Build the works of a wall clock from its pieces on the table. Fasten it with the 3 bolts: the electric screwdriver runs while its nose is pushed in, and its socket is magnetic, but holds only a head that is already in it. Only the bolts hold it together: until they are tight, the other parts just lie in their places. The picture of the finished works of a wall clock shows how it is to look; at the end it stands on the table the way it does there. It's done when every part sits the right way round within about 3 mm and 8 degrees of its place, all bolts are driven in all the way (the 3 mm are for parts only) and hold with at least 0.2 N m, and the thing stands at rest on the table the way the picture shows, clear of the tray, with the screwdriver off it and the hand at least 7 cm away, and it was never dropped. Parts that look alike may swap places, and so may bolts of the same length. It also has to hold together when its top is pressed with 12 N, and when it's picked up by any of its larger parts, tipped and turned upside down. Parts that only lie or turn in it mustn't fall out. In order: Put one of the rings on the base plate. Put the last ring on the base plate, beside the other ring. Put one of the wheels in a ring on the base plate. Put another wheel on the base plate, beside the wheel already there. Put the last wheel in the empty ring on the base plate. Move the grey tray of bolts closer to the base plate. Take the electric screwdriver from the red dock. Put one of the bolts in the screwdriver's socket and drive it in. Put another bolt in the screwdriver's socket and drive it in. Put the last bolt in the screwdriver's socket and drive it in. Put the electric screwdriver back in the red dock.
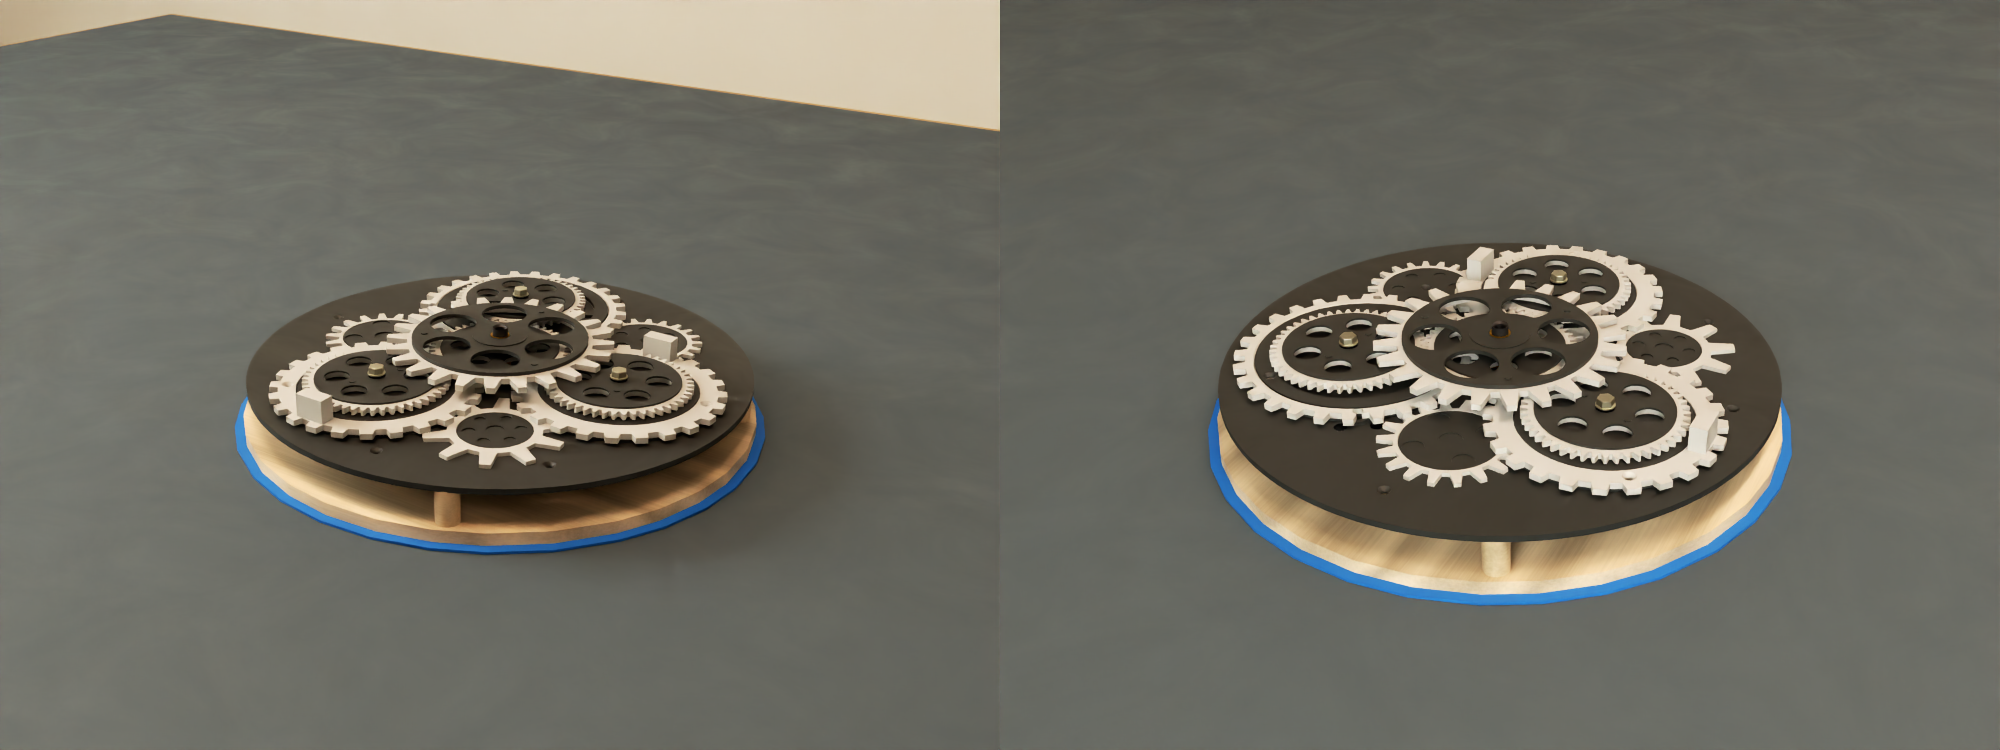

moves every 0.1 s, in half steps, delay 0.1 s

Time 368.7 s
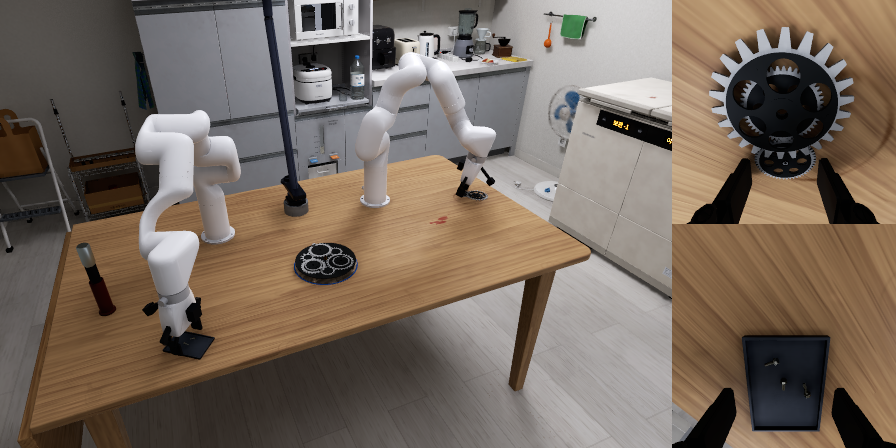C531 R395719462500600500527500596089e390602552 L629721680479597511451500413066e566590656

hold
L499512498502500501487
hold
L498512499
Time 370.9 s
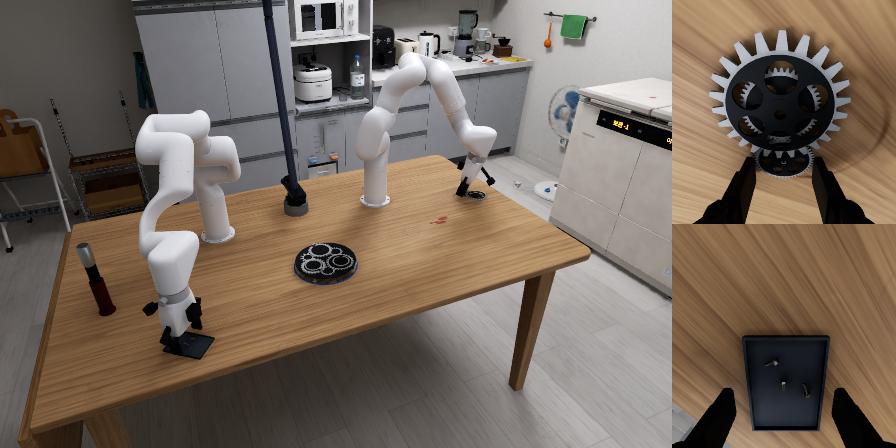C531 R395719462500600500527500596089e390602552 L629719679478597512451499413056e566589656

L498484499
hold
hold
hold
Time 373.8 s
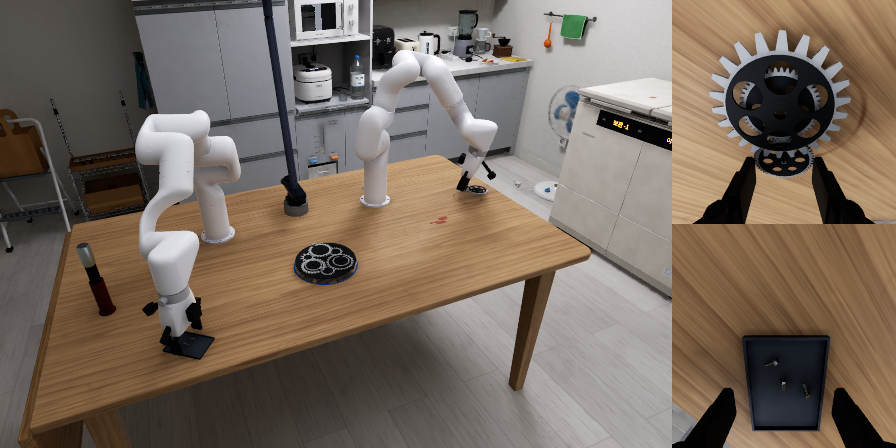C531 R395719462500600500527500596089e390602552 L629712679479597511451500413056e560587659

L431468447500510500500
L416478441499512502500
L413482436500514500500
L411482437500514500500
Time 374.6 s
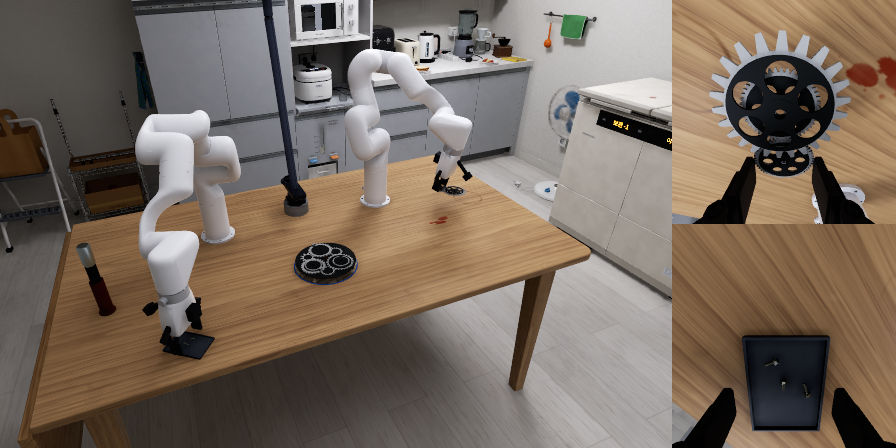C531 R395719462500600500527500596089e390602552 L599702657482597514439501421056e525584679

L413482431499512502500
L415482432499512502500
L414484434498512501500
L415484432498512501500
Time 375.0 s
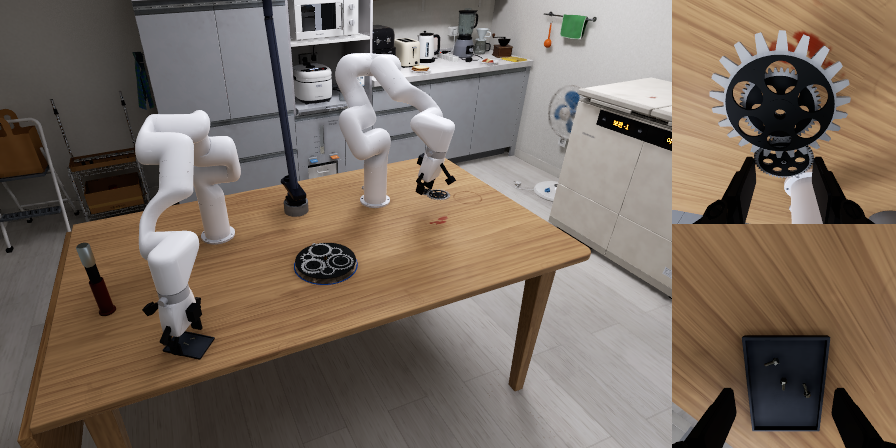C531 R395719462500600500527500596089e390602552 L579698642484597517431501427056e514589689

L411490429499514504500
L412494427499514504500
L410496433499512504500
L406496432497512503500
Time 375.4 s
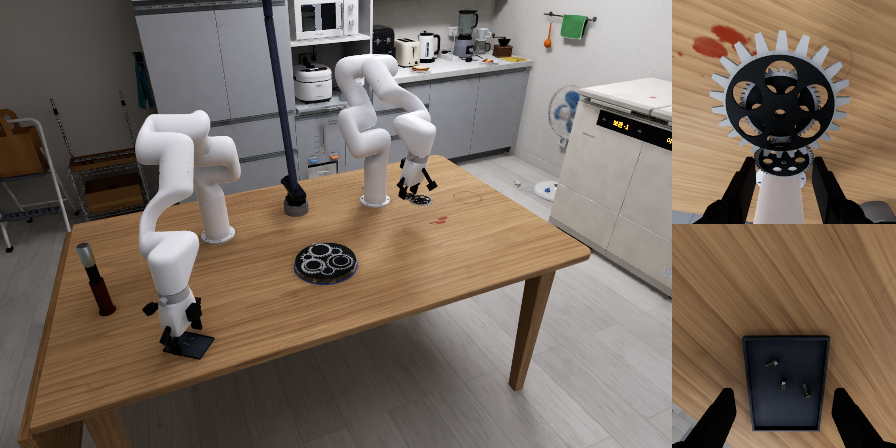C531 R395719462500600500527500596089e390602552 L561696628486597518425502434056e514592696

L406498434497512503500
L408498432499512504500
L407502430499512504500
L405506428499512502500
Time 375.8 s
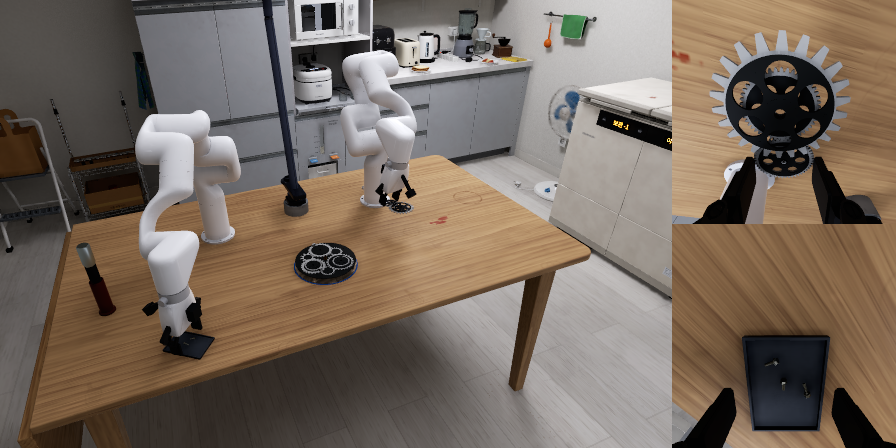C531 R395719462500600500527500596089e390602552 L542695614487597519419501441056e521589694

L408510432499512502500
L408510432497514503500
L412512433497512503500
L413510431499512502500
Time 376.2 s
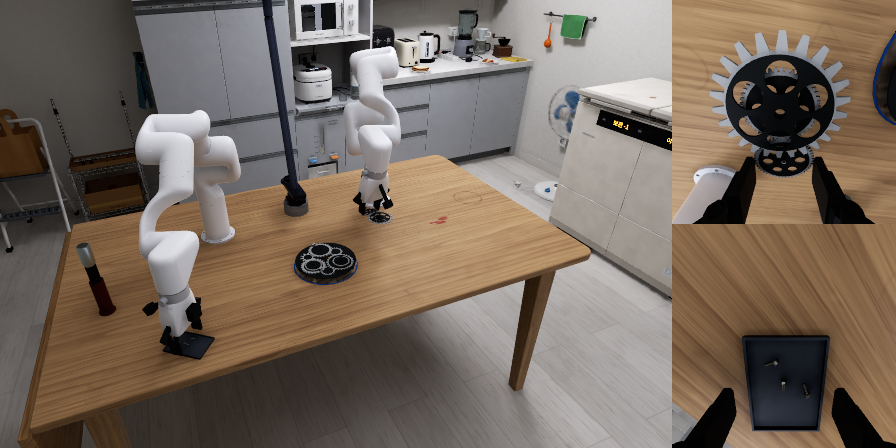C531 R395719462500600500527500596089e390602552 L523697600489597521414501449056e527584679

L410510433499512502500
L410508433499512502500
L407510430499514502500
L409512430499512502500
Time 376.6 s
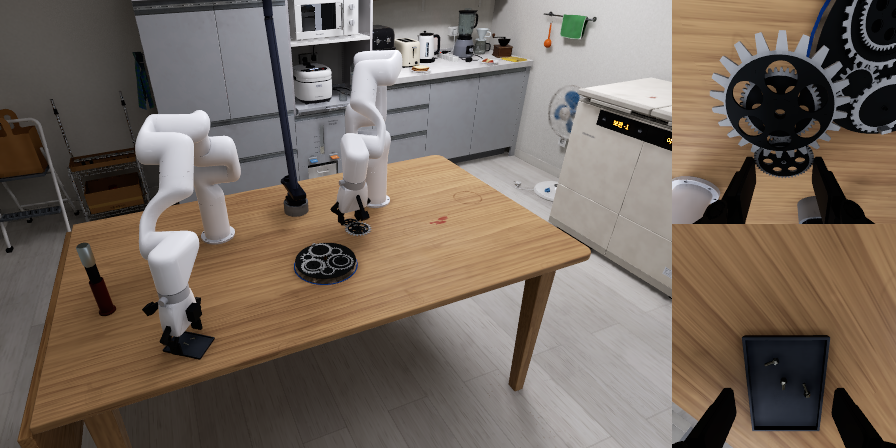C531 R395719462500600500527500596089e390602552 L504699586490597522410501457056e530582660

L413514438499512502500
L426514445498510501500
L438518455498508501500
L454522469500506500500
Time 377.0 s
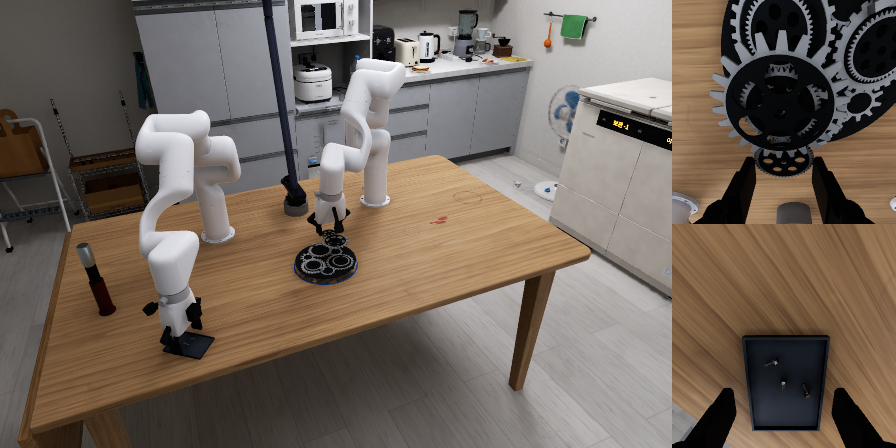C531 R396719462500600500527500596089e390602552 L488701574491597523407500464056e530586640

L476526481
L492524492
L501514498
L500504500
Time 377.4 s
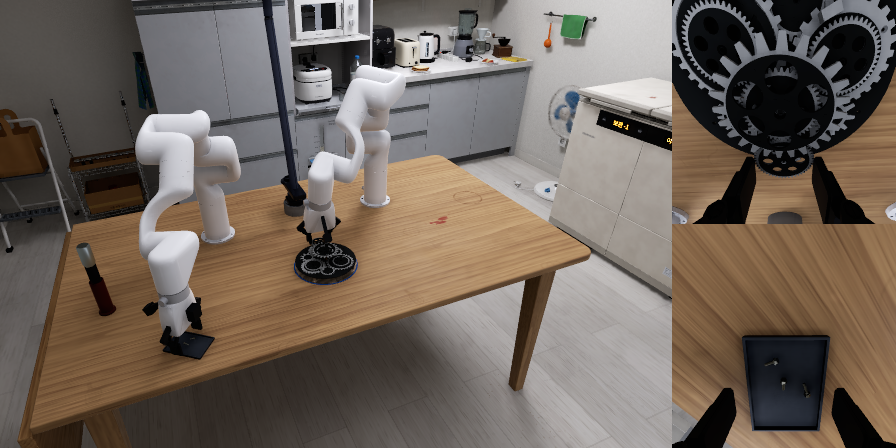C531 R395719462500600500527500596089e390602552 L480706569492597524405500468056e529590631

hold
hold
hold
hold
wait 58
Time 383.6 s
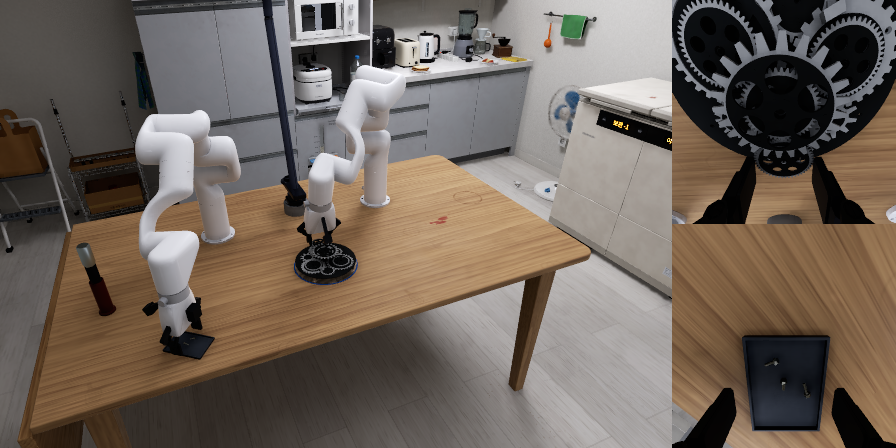C531 R395719462500600500527500596089e390602552 L480707568492597523405500468056e529590631

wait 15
L500504500
L501506498498502499500
L502508499
L501508498
L501506498501500498500
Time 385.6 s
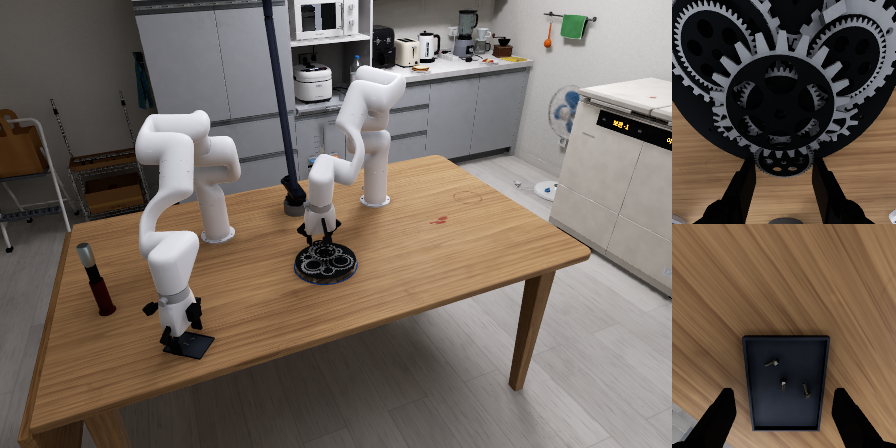C531 R395719462500600500527500596089e390602552 L480708568492597523405500469056e529590631

L500502500
hold
hold
hold
hold
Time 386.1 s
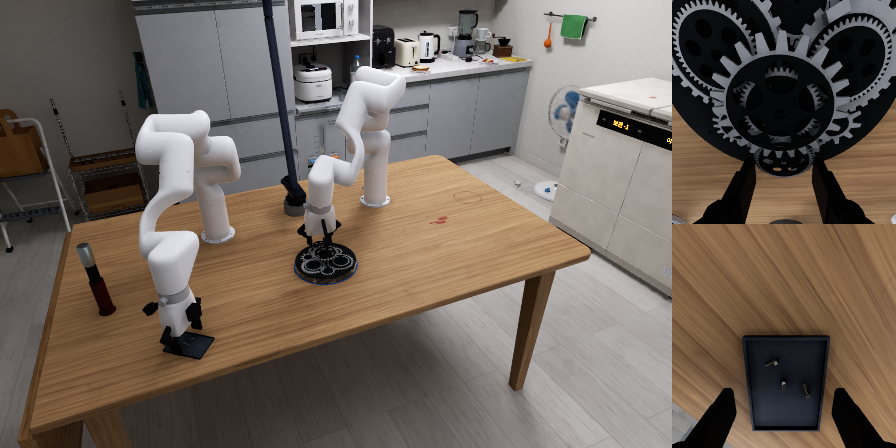C531 R395719462500600500527500596089e390602552 L480709568493597523405501469056e529591630

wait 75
L500502500
hold
L501504498
L501504498
L500506500
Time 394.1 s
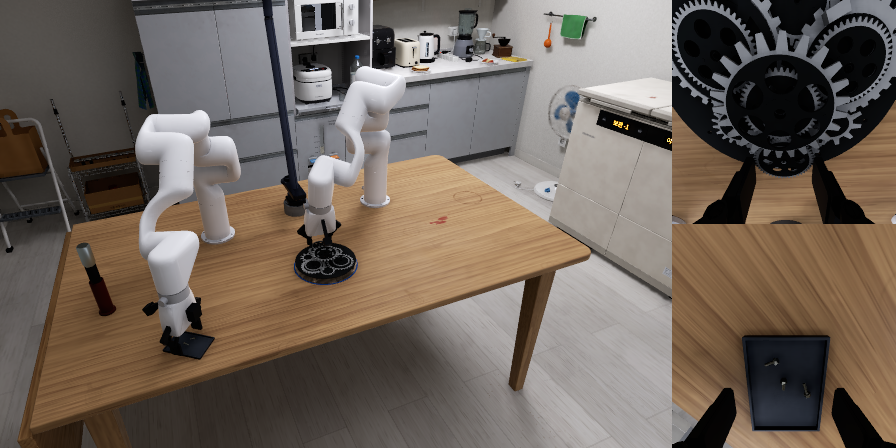C531 R395719462500600500527500596089e390602552 L480709568493597523405501469056e529591630

L500504500498500499500
L500506500
L500506500
L500506500
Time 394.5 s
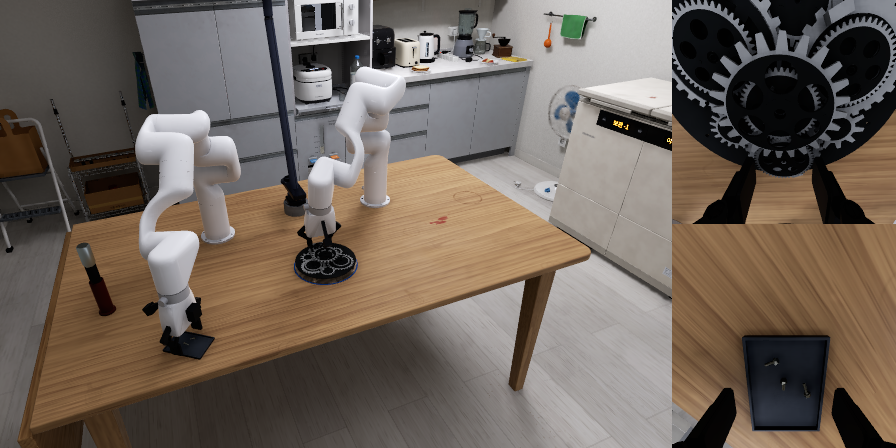C531 R395719462500600500527500596089e390602552 L480710568494597522405501469056e529591629

L500504500
L500504500
L500506500
L500506500
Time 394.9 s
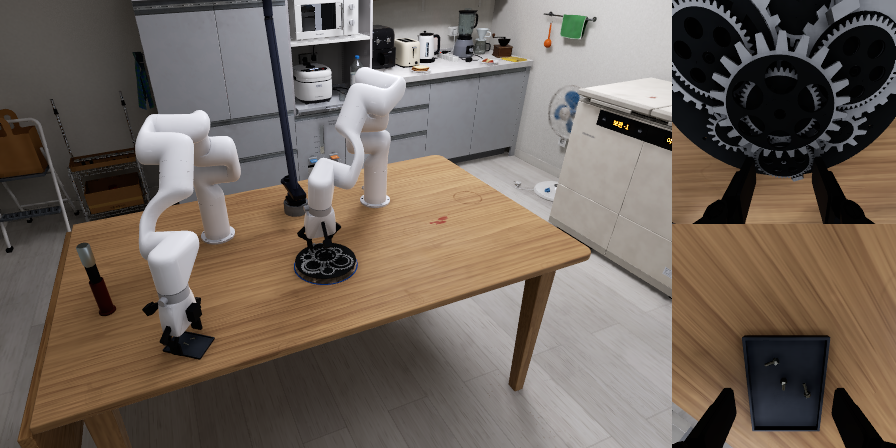C531 R395719462500600500527500596089e390602552 L480712568494597522405501468056e529591629

L500506500
L500504500
L500506500
L500506500
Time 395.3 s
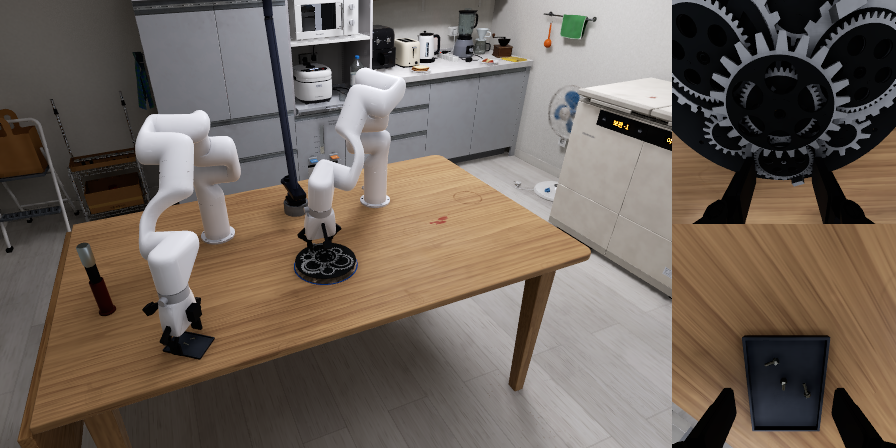C531 R395719462500600500527500596089e390602552 L480713568493597522405501468056e529592628

L500506500
L500506500
hold
hold
L500504500
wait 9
Le487500503
hold
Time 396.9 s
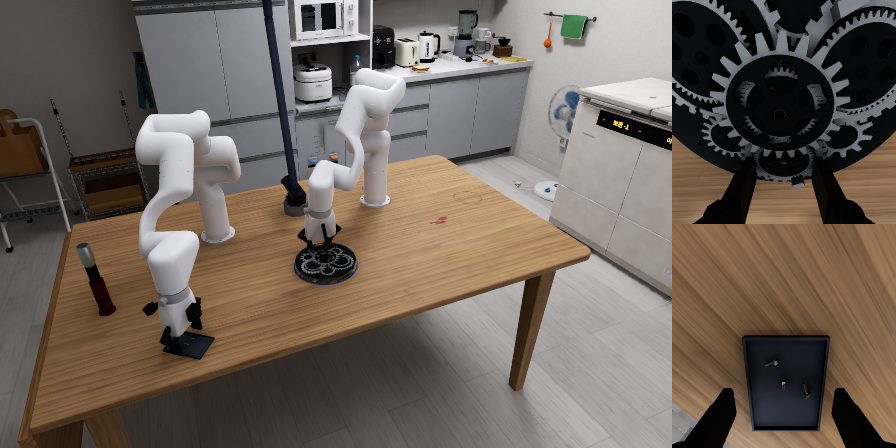C531 R395719462500600500527500596089e390602552 L480713568494597522405501468056e529592628

L500502500
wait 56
L500504500
hold
L500502500
hold
hold
hold
hold
hold
hold
hold
hold
hold
hold
hold
hold
hold
hold
L500504500500500500515
L500504500500500500508
hold
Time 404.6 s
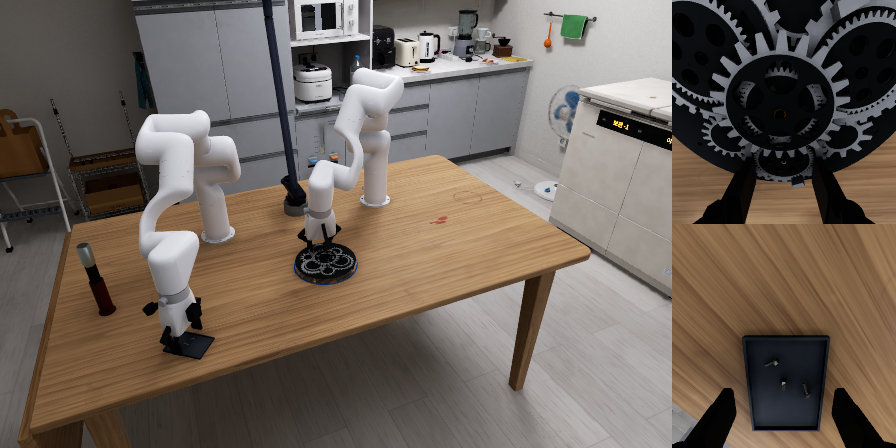C531 R395719462500600500527500596089e390602552 L480713568494597522405501468057e527592628

hold
hold
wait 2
L500490500
L500480500
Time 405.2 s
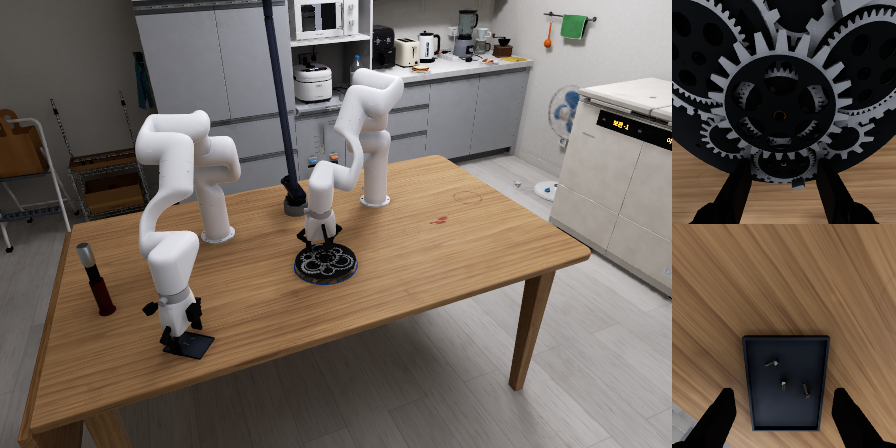C531 R395719462500600500527500596089e390602552 L480714568493597522405501468065e527592628

L501468498
L500468500
L501470498
L500476500
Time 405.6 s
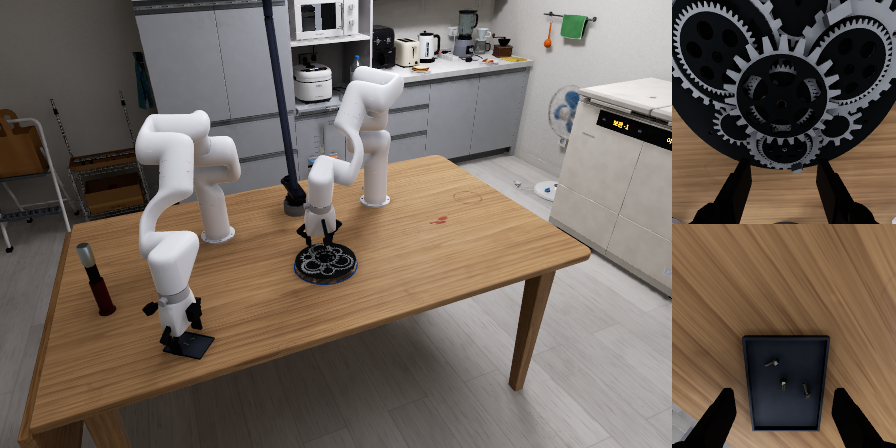C531 R395719462500600500527500596089e390602552 L480709568493597522405501468065e528590631

L500488500
hold
hold
L500500500
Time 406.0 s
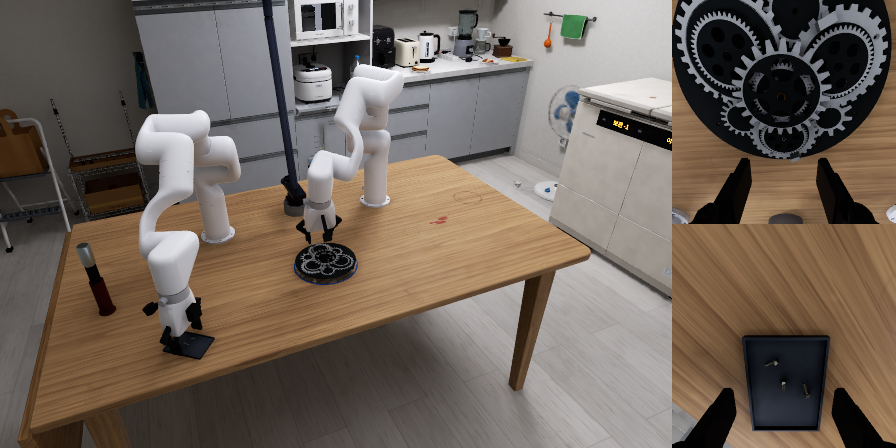C531 R395719462500600500527500596089e390602552 L480705568493597522405501468065e528589633

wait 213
L502500501
L514498502
L532496502
L557494505498500499500
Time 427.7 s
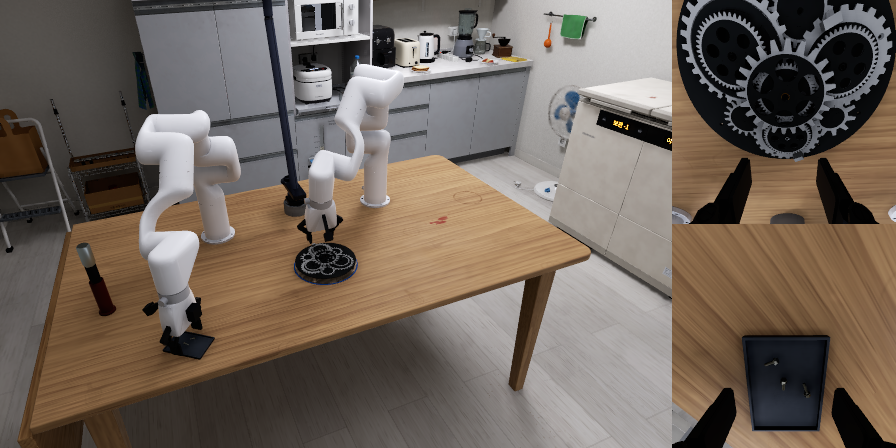C531 R395719462500600500527500596089e390602552 L482705568494597522405501469065e528589634

L578494508496500499500
L593494508
L605494509496500499500
L610494508496500499500
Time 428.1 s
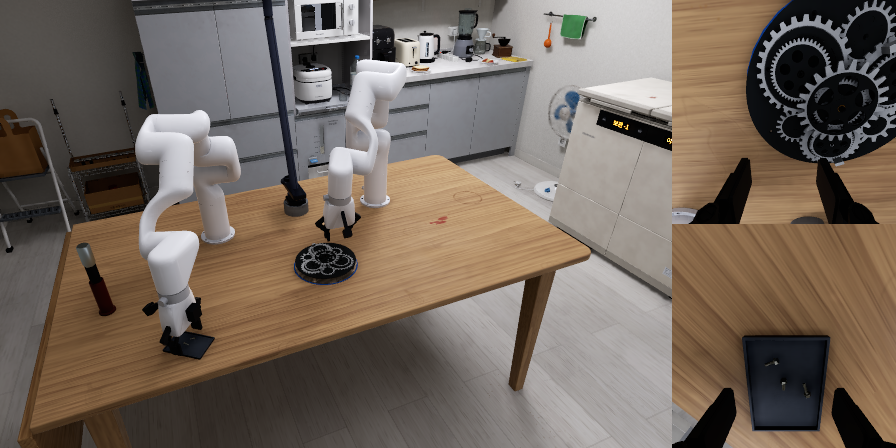C531 R395719462500600500527500596089e390602552 L499704570494598520405501469065e531586641

L605492509496500499500
L609494510497498497500
L608494508495500497500
L609494510
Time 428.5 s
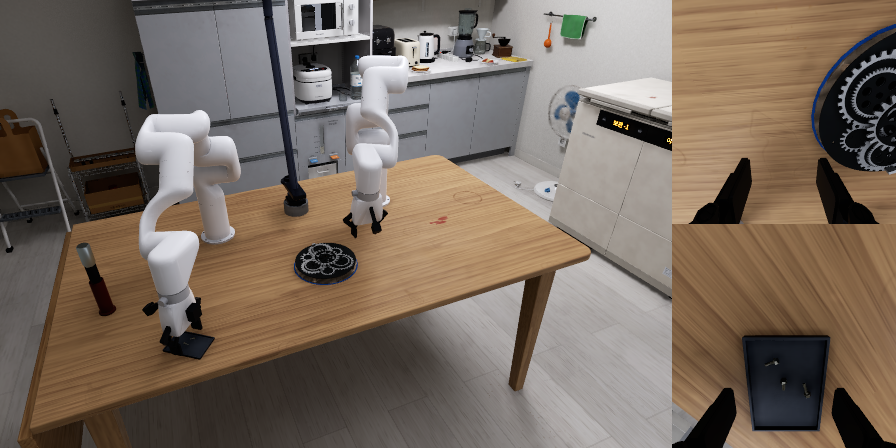C531 R395719462500600500527500596089e390602552 L522702571495599516405501468065e533584649

L607492510496500499500
L605492509496500499500
L605492509496500499500
L605492509495500497500
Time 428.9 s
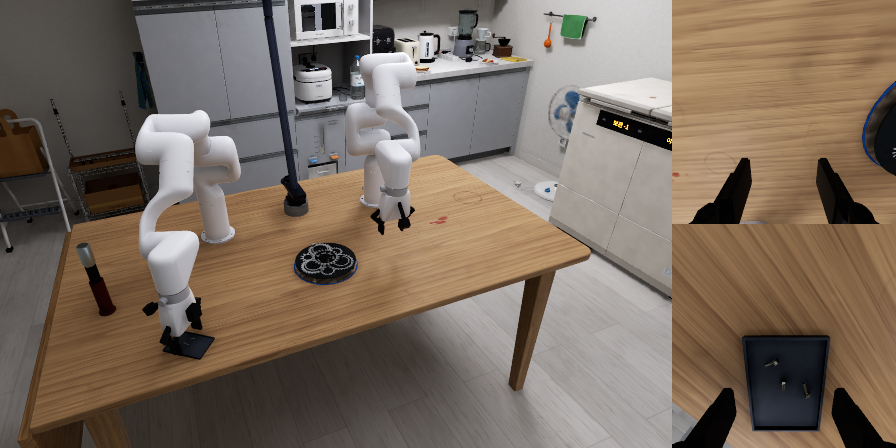C531 R395719462500600500527500596089e390602552 L542701573496599514405500469065e535583653

L610492508
L609492510496500499500
L613492509494498498500
L610492506
